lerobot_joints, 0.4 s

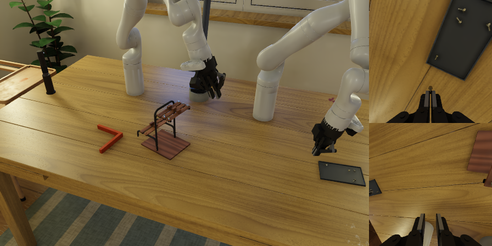R joints 56 32 9 78 -26 63 -49, 343 172 241, -14 31 -94, -19 -94 -29, 18. L joints 108 -42 137 107 28 56 -104, 348 562 86, -14 -19 -97, 86 47 -21, 2. Camera 1344 449 814, -77 -30 -57, -36 93 -1
{"right_j1.pos": 56.3, "right_j2.pos": 32.4, "right_j3.pos": 9.0, "right_j4.pos": 78.3, "right_j5.pos": -25.9, "right_j6.pos": 63.1, "right_j7.pos": -48.5, "right_grip.pos": 21, "left_j1.pos": 107.7, "left_j2.pos": -42.4, "left_j3.pos": 137.1, "left_j4.pos": 107.2, "left_j5.pos": 27.7, "left_j6.pos": 56.5, "left_j7.pos": -103.7, "left_grip.pos": 2}

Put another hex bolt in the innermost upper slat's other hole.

{"right_j1.pos": 56.3, "right_j2.pos": 33.7, "right_j3.pos": 9.3, "right_j4.pos": 83.6, "right_j5.pos": -39.8, "right_j6.pos": 53.5, "right_j7.pos": -66.2, "right_grip.pos": 21, "left_j1.pos": 104.3, "left_j2.pos": -46.9, "left_j3.pos": 128.3, "left_j4.pos": 106.4, "left_j5.pos": 30.6, "left_j6.pos": 63.6, "left_j7.pos": -79.6, "left_grip.pos": 0}
